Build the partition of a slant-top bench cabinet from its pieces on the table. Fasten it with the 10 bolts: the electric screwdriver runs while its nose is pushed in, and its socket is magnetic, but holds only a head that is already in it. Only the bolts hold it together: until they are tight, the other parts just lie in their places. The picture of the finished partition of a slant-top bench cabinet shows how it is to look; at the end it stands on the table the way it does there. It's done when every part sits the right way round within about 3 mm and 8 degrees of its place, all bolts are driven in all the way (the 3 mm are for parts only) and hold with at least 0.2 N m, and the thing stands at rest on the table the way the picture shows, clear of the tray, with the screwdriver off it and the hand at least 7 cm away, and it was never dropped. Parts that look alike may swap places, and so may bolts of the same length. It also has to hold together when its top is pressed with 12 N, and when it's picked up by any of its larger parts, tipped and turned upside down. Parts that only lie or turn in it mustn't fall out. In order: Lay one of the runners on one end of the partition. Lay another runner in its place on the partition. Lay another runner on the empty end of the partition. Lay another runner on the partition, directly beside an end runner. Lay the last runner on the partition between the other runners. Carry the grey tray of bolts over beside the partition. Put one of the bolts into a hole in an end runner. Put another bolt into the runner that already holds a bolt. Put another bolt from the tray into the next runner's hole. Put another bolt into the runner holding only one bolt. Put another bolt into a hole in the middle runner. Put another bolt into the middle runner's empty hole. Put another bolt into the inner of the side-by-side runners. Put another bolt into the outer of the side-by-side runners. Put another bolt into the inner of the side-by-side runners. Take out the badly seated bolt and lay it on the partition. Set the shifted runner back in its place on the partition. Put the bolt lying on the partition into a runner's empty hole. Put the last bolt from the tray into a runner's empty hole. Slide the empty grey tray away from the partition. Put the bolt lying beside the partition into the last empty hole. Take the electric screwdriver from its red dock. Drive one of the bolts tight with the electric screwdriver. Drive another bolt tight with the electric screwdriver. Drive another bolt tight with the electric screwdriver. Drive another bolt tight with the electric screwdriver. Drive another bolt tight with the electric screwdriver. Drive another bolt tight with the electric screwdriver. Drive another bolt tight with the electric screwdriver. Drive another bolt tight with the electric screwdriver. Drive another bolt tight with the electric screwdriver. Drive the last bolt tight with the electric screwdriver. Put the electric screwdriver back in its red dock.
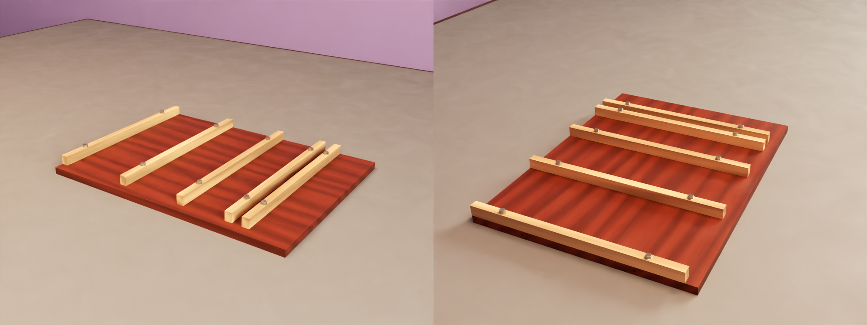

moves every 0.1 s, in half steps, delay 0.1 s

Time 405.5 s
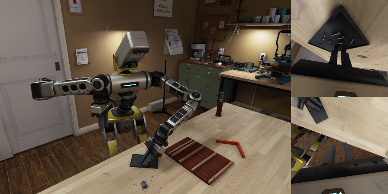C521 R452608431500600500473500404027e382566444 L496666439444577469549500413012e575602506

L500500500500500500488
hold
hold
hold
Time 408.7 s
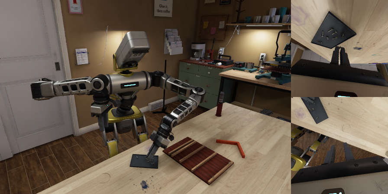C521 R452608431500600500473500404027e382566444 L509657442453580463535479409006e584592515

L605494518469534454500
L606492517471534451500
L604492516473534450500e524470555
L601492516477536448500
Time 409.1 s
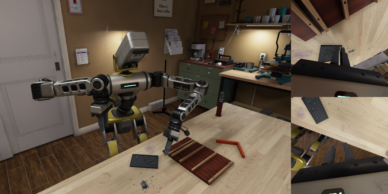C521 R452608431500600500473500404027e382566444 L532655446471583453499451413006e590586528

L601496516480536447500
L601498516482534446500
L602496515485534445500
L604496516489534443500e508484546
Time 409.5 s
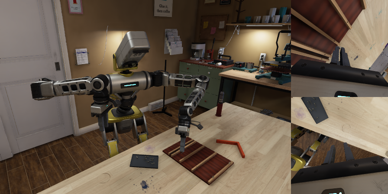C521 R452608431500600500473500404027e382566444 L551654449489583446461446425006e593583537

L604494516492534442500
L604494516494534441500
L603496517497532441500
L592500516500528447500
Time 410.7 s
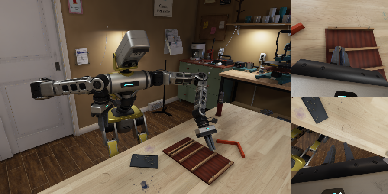C521 R452608431500600500473500404027e382565444 L593657456527573437408500461006e595582552

hold
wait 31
L503504499
L503508499
L500512500
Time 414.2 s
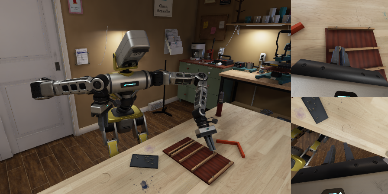C521 R452608431500600500473500404027e382565444 L594658456527573437408499460006e595583552

L497512501
L498514499
L501512498
L500510500
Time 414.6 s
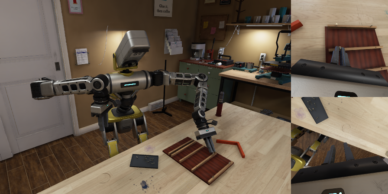C521 R452608431500600500473500404027e382565444 L593660456527573437408499460006e595584551

L499508502
L499506502
hold
L499508502
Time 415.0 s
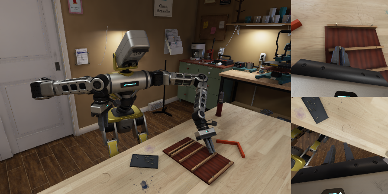C521 R452608431500600500473500404027e382565444 L593661456527573437408500460006e595584550

hold
hold
L499508502502500501500
hold
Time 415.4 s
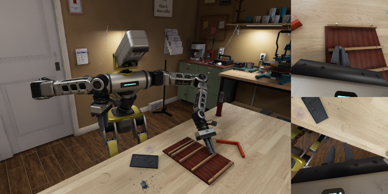C521 R452608431500600500473500404027e382565444 L593661456527572436408500460006e595584550

hold
hold
L499504502
L499500502
L499496502
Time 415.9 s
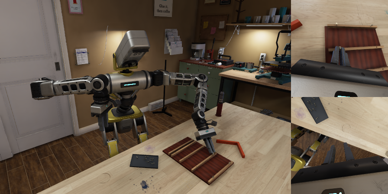C521 R452608431500600500473500404027e382565444 L593661456527573437408500460006e595584550

L499496502
hold
L500504500
L500506500
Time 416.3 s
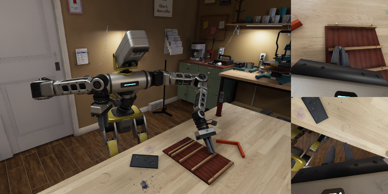C521 R452608431500600500473500404027e382565444 L593661456527573437408499460006e595584551

L498506499
L498504499
hold
hold
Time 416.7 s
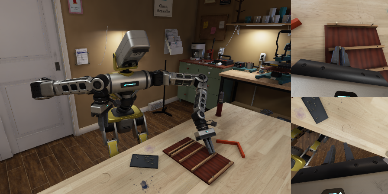C521 R452608431500600500473500404027e382565444 L593662456527573437408500460006e595585550

hold
hold
hold
L500500500500500500514
L500500500500500500505
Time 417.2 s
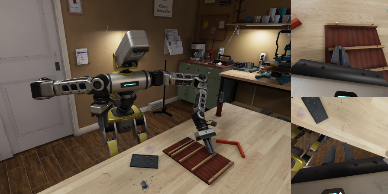C521 R452608431500600500473500404027e382565444 L593662456527573437408500460007e595585550

hold
hold
hold
hold
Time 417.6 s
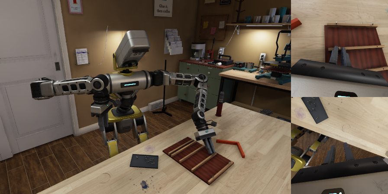C521 R452608431500600500473500404027e382565444 L593662456527573437408500460011e595585550

hold
hold
hold
hold
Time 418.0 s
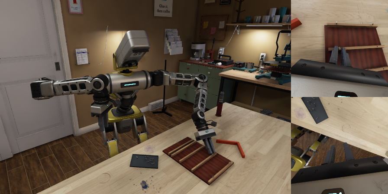C521 R452608431500600500473500404027e382565444 L593662456527573437408500460011e595585550

hold
hold
hold
hold
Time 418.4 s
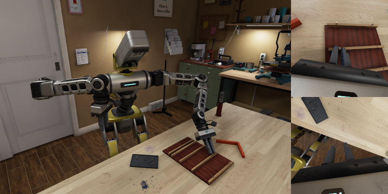C521 R452608431500600500473500404027e382565444 L593662456527573437408500460011e595585550

hold
hold
hold
hold
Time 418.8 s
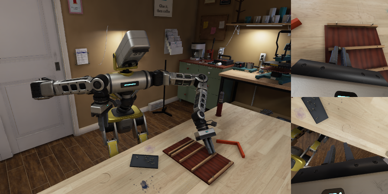C521 R452608431500600500473500404027e382565444 L593662456527573437408500460011e595585550

hold
hold
hold
hold
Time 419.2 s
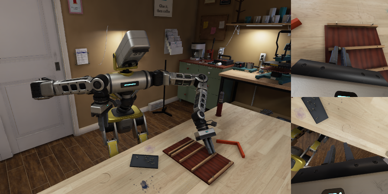C521 R452608431500600500473500404027e382565444 L593662456527573437408500460011e595585550

hold
hold
hold
hold
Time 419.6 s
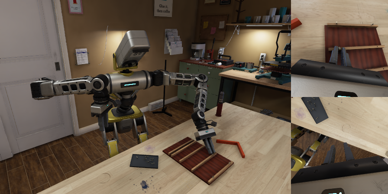C521 R452608431500600500473500404027e382565444 L593662456527573437408500460011e595585550

hold
hold
hold
hold
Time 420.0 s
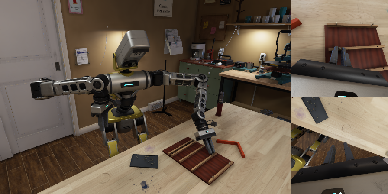C521 R452608431500600500473500404027e382565444 L593662456527573437408500460011e595585550

hold
hold
hold
hold
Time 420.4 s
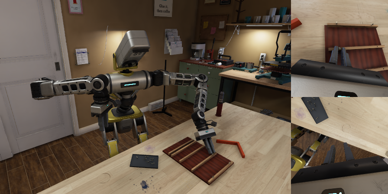C521 R452608431500600500473500404027e382565444 L593662456527573437408500460011e595585550

hold
hold
hold
hold
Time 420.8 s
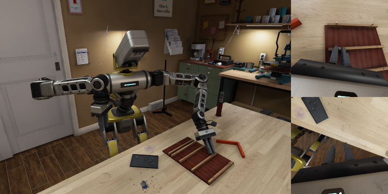C521 R452608431500600500473500404027e382565444 L593662456527573437408500460011e595585550

hold
hold
hold
hold
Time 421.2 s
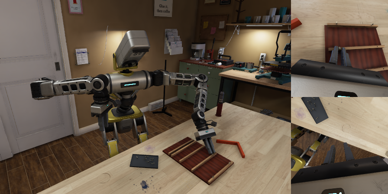C521 R452608431500600500473500404027e382565444 L593662456527573437408500460011e595585550

hold
hold
hold
hold
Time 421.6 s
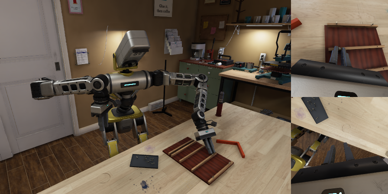C521 R452608431500600500473500404027e382565444 L593662456527573437408500460011e595585550

L500498500
L500492500
L500480500
L498468499
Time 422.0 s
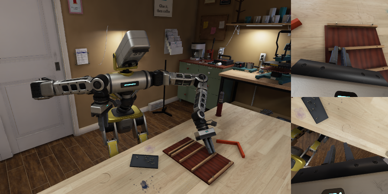C521 R452608431500600500473500404027e382565444 L593661456527573437408500460011e595584550

L489466496503498506500
L473470494508496514500
L452478491514494524500
L428488489520492534500
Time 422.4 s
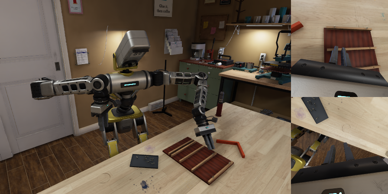C521 R452608431500600500473500404027e382565444 L589654455523577441409495458011e595580550

L411498486525488542504e494476441
L400504482530486545500
L396506480531484546500
L398508481534484545500
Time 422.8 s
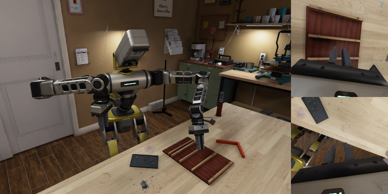C521 R452608431500600500473500404027e382565444 L569653451501591458418477447015e593577535

L403506481538484542500
L400506482539482541500
L397504483541482537503e462512418
Re500506500 L397504483542484536500
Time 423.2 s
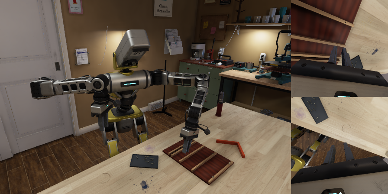C521 R452608431500600500473500404027e382565444 L550655448478596480433471432015e588578522

L396504484542484531495e449526420
L397506487545484530500
L403500484544484528500
L410502483542486524500
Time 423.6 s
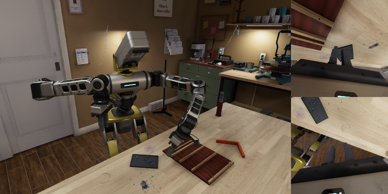C521 R452608431500600500473500404027e382566444 L525656444453588510451484415013e573586500

L427500483534490517500
L449500489524494511500
L471500495514496508500
hold
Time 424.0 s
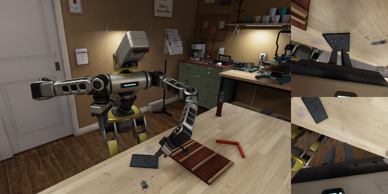C521 R452608431500600500473500404027e382566444 L511656441443578525457498410013e564591493

hold
hold
hold
L500500500
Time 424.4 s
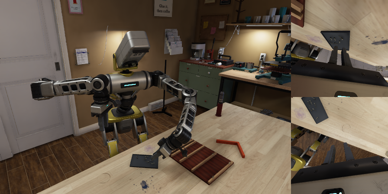C521 R452608431500600500473500404027e382566444 L510656441441577527458500409013e563592492

hold
hold
hold
hold
